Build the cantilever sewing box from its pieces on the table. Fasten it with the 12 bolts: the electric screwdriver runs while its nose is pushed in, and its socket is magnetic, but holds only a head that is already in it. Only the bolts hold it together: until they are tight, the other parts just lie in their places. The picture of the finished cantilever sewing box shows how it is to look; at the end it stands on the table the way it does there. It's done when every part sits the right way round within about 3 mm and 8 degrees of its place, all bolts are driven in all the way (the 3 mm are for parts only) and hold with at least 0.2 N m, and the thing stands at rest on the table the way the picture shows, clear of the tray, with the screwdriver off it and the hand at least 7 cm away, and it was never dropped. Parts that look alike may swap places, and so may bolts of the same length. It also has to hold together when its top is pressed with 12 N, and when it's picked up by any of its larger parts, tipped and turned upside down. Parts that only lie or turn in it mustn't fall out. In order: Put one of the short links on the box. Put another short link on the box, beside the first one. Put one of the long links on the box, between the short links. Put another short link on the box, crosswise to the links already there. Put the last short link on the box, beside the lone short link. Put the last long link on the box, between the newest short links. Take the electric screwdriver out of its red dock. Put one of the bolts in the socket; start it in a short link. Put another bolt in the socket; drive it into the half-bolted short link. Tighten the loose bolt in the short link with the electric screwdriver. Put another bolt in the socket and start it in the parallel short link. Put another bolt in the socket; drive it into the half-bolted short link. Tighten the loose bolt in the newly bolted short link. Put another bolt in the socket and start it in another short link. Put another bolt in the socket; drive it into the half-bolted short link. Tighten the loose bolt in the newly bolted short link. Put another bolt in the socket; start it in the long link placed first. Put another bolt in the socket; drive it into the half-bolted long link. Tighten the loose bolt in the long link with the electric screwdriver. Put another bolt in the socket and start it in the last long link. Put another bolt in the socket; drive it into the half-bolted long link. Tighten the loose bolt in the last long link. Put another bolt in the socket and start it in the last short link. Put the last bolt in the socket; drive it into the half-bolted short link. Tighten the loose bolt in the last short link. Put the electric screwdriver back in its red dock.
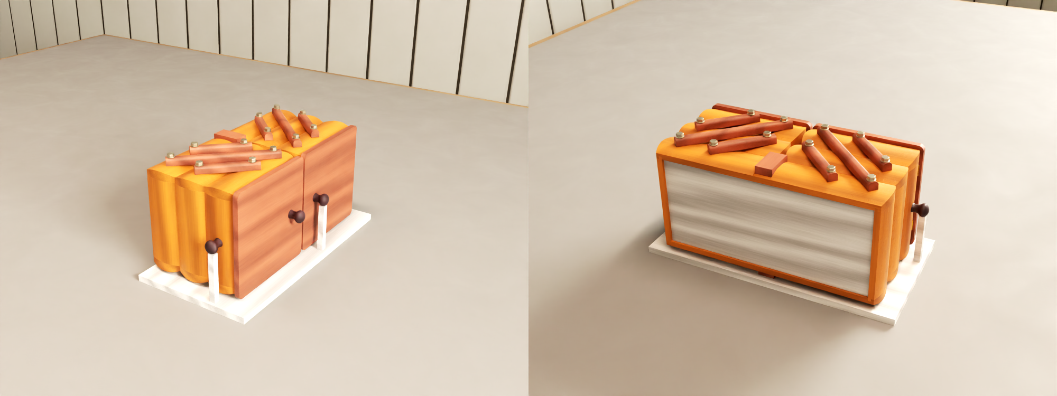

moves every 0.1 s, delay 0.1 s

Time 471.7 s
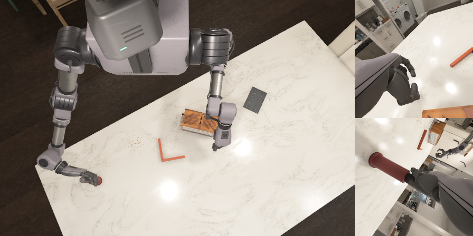C573 R391803248532529410592512537000t560599578i525588609m505597616r485595613l463590598e381742342 L550803307488599501497499600006t515468608i522438609m505456574r489460566l473462559e551733409

Rt503497501i500497498m500494497l502489496
Rt505497501r500498500l502492496
Ri500499499l501494496
Rt506496501i500499499
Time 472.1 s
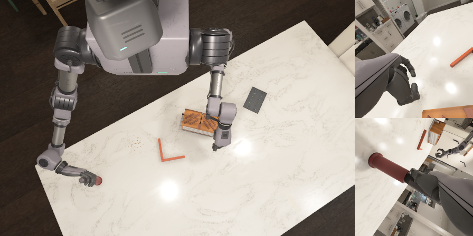C573 R391802248532529410592511537000t561598579i524581605m505585611r486579606l468566590e381742342 L550804307488599501497499600006t515468608i522438609m505456574r489460566l473462559e551733409

Rt507496501
Ri500498499m500497499r500498499l501497498
Rt504498501i499489494m500487494r501489494l500499500
Ri500499500m500486492r501487492
